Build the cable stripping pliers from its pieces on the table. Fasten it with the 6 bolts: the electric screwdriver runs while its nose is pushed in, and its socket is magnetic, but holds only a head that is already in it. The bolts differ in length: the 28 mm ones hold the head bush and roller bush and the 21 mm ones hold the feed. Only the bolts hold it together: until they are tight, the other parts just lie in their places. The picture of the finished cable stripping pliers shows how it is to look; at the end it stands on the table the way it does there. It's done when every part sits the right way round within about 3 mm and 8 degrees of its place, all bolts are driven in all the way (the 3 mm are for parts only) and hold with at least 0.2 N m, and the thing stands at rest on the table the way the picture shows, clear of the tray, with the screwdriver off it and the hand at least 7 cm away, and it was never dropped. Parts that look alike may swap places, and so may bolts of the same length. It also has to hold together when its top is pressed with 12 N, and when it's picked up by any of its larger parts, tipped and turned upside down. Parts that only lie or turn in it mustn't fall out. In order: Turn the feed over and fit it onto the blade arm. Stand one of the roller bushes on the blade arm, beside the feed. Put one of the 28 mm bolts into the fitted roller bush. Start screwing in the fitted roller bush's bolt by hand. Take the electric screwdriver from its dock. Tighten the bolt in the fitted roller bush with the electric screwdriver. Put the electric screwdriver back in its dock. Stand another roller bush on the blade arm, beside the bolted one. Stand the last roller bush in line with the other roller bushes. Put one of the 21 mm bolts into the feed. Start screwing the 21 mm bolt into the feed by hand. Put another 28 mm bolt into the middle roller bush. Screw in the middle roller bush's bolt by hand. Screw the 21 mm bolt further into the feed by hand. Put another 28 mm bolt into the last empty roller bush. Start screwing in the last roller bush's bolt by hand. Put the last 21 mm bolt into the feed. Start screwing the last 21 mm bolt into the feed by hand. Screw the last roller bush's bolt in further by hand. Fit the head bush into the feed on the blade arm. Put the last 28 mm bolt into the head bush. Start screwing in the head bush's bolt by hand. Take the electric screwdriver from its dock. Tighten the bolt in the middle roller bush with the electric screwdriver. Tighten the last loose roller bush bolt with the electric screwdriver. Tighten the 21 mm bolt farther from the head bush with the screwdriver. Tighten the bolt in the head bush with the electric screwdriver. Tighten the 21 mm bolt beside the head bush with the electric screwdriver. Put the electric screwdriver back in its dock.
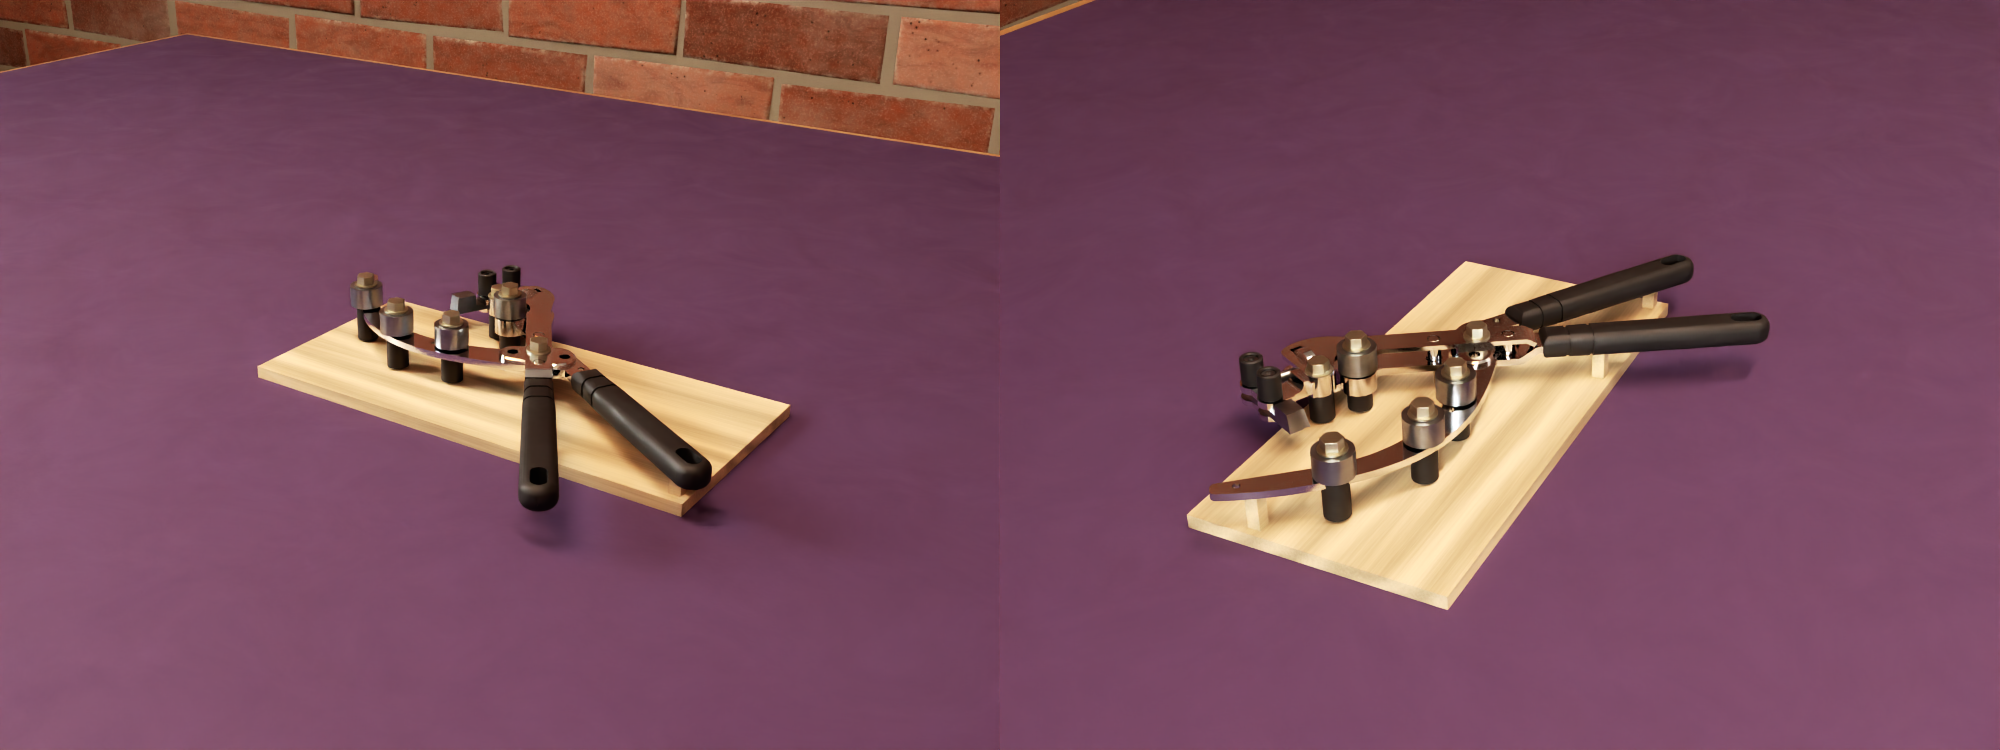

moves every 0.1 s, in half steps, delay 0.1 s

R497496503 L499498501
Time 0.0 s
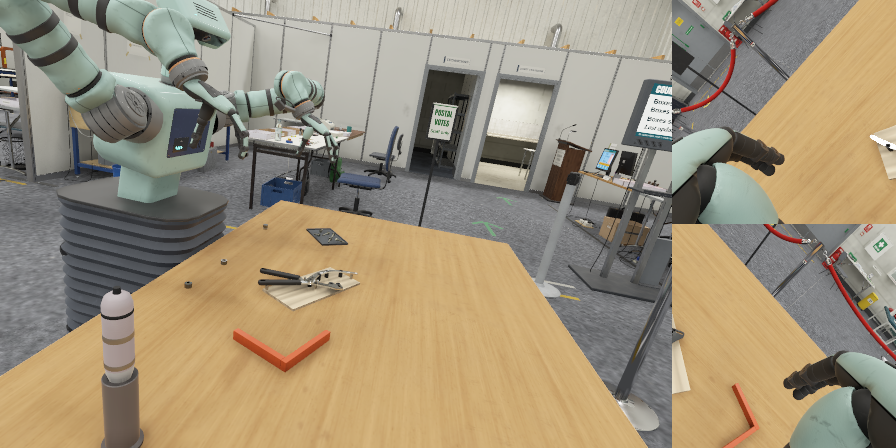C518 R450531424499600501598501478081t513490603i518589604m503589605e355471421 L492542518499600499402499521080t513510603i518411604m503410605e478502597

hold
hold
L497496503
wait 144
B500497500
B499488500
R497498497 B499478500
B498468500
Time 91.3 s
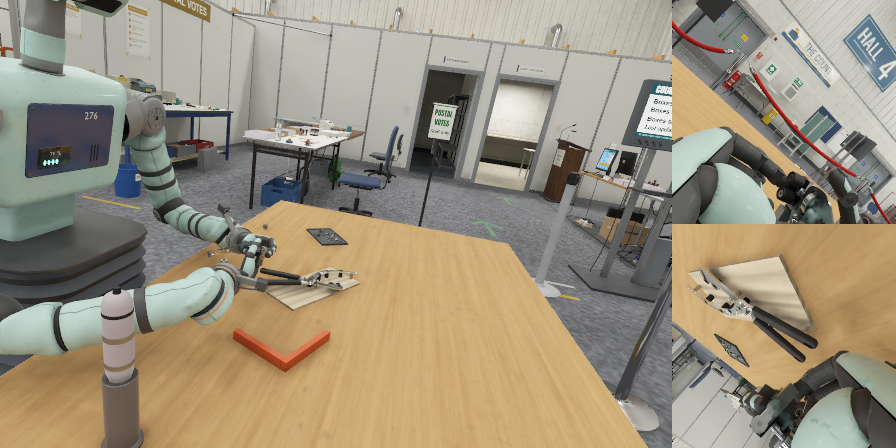C518 R469583436522447582497583555029t513511605i512568606m505537562e390592363 L470585437508492401400504492016t512480604i513441605m505462553e387597525

R495502487
R494506480
R492506473
R490502469
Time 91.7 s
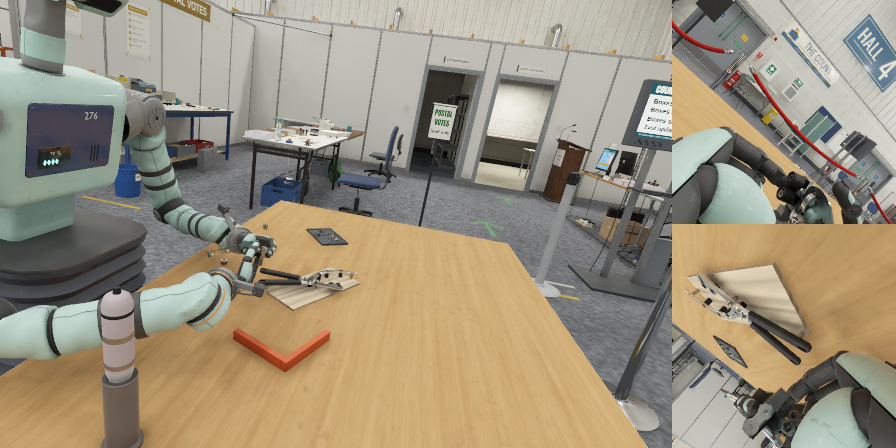C518 R468585432522447582497583555029t513511605i512568606m505536562e389592361 L470585437508491401400504492016t512480604i513441605m505462553e387597525

R486492462
R486484459
R490486472
R494492486
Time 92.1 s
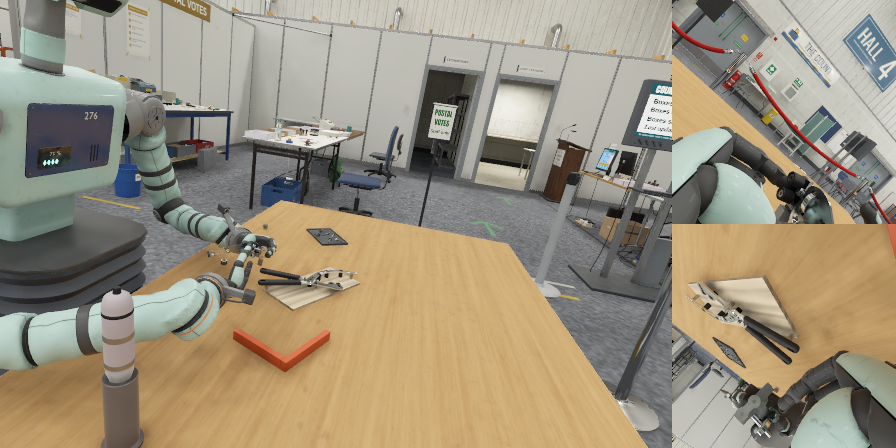C518 R466583424522447582497584555029t513511605i512568606m505536562e386592355 L470585437508492401400504492016t512480604i513441605m505462553e387596525

R497496494
hold
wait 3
Lt502493499
hold
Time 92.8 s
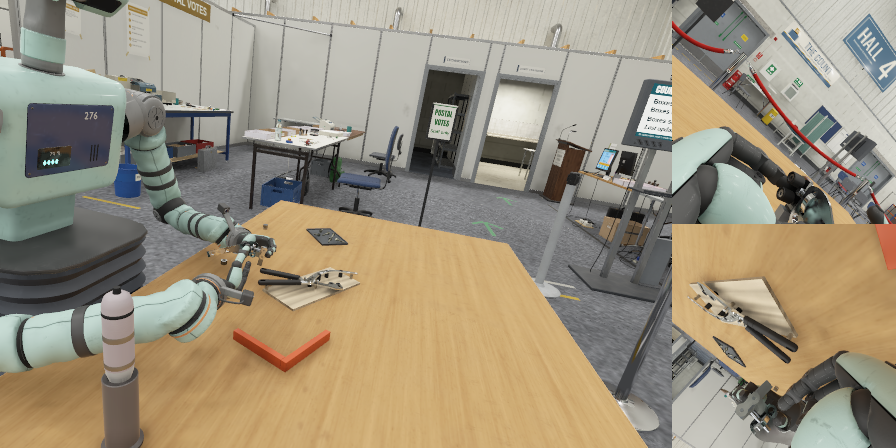C518 R466583423522447582497583555029t513511605i512568606m505536562e386592355 L470585437508492401400504492016t512480604i513441605m505462553e387597525

hold
hold
Lt501492499
hold
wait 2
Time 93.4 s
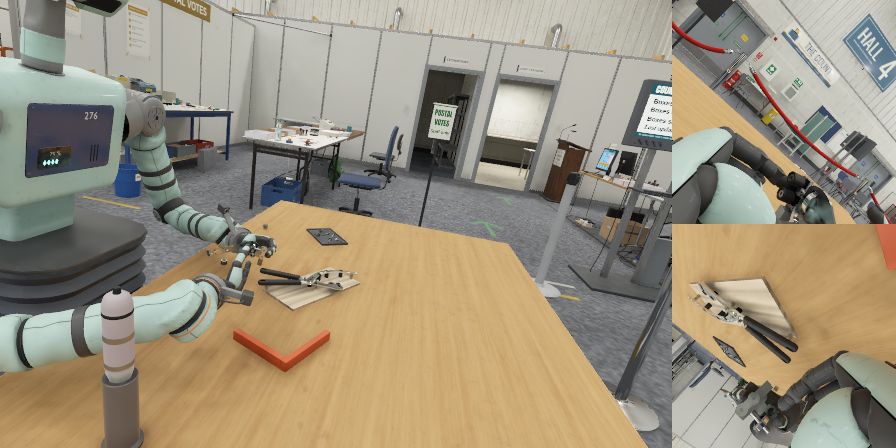C518 R466583423522447582497583555029t513511605i512568606m505536562e386592355 L470585437508492401400504492016t513481604i513441605m505462553e387597525

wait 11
Lt500492498
hold
hold
hold
hold
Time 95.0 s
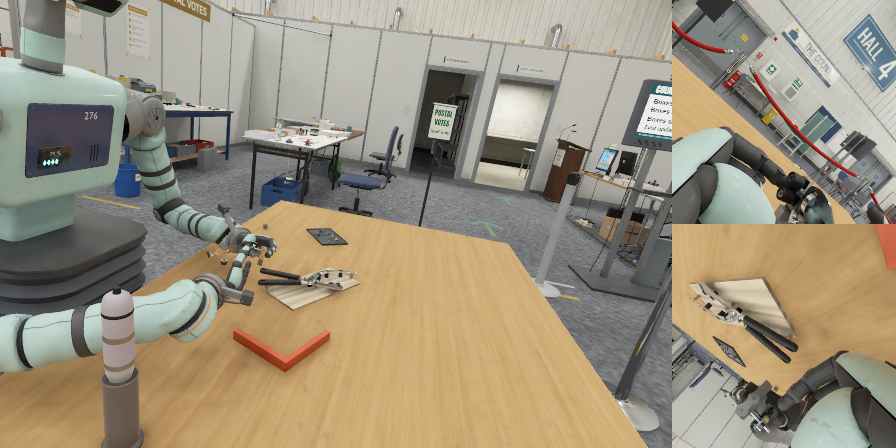C518 R466583423522447582497583555029t513511605i512568606m505536562e386592355 L470585437508492401400504492016t512480604i513441605m505462553e387597525

Lt502493499
hold
hold
hold
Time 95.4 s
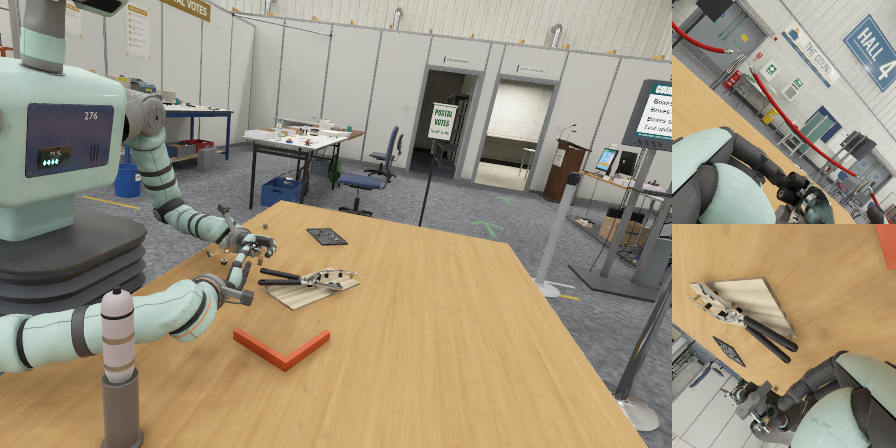C518 R466583423522447582497583555029t513511605i512568606m505536562e386592355 L470585437508492401400504492017t512481604i513441605m505462553e387597525

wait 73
Lt501492499
hold
Lt501492498
hold
hold
hold
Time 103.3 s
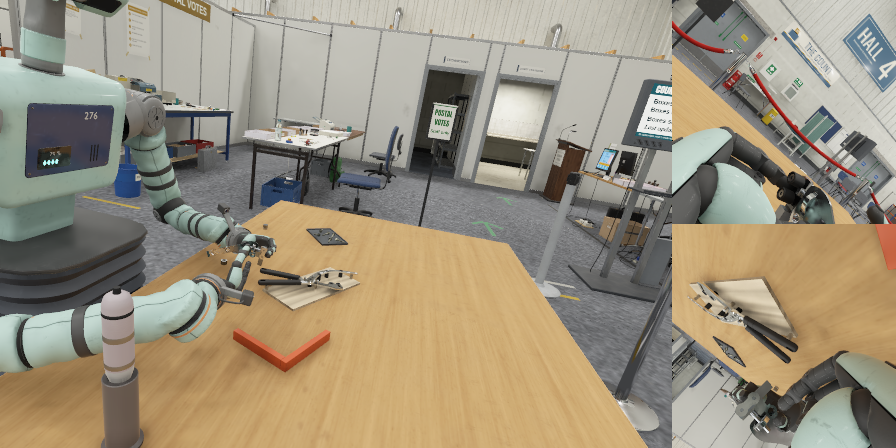C518 R466583423522447582497583555029t513511605i512568606m505536562e386592355 L470585437508492401400504492016t513480604i513441605m505462553e387597525

hold
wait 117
R496496499497500500500 L501496501503500500500
R494496500493496499500e506496497 L509492505508500500500
R493496499486492498500 L520488513516498501500
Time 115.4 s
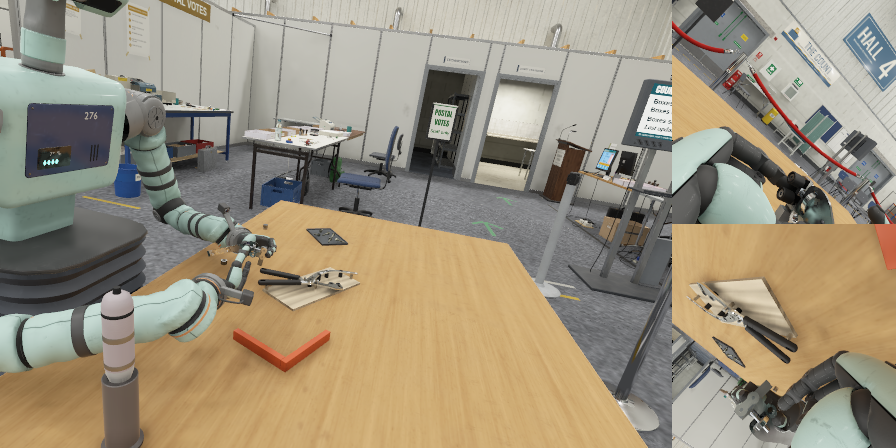C518 R466583423522448583497584553029t513511605i512568606m505536562e386591354 L471585438508493401400504492016t512480604i513441605m505462553e386597523

R490496499479488497500 L532488521524498503500
R487496502473484494500 L542488525530498503500
R487494502470484491500 L548488528534498502500
R486494501470484488500 L548486528535496503500
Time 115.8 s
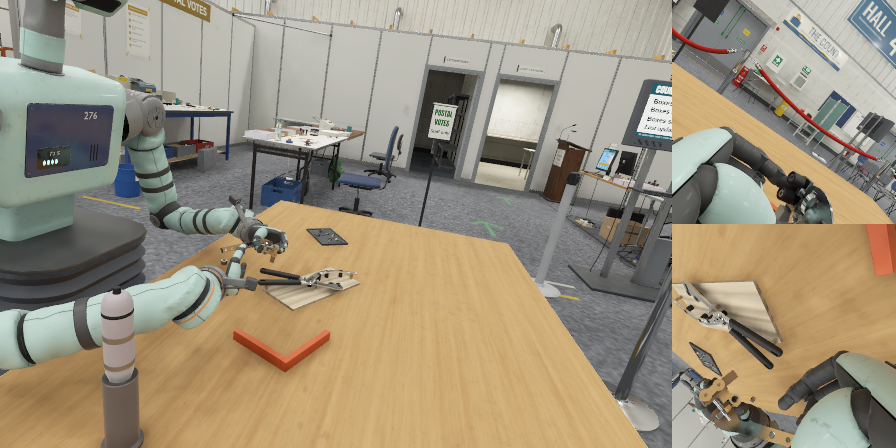C518 R463583424511463592496593538029t513511605i512568606m505536562e391586348 L479583442508513401400504492016t512480604i513441605m505462553e391598520

R486496501471484484500 L546482527537496504500
R485496502472484483500 L545482525537498504500
R486494503475484483500 L542486525535498503500
R486494503478484480500e517486497 L538490524537496501500
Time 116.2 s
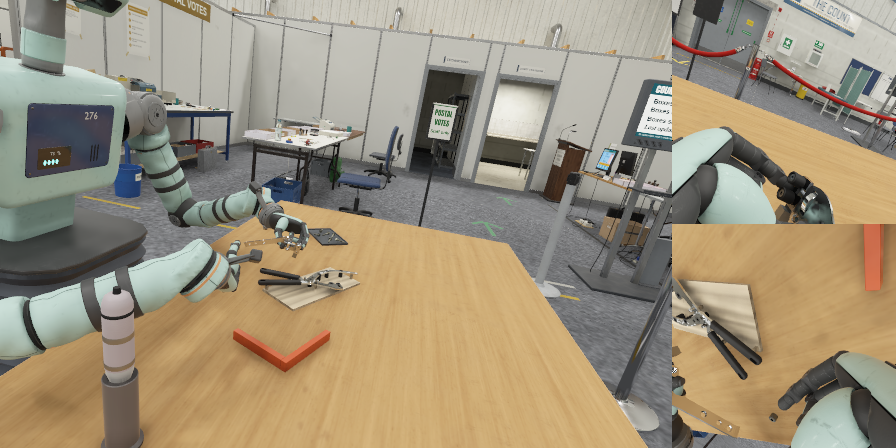C518 R460584424497483599504599517029t513511605i512568606m505536562e396580344 L490582448509540409400503491016t512480604i513441605m505462553e405594522

R485496505479486478500 L532496519537496501500
R485496505481486477500 L525502515535498503500
R485496505485486475500 L522506512537498504500
R485496505486486474500 L522508509537498504500e544480491
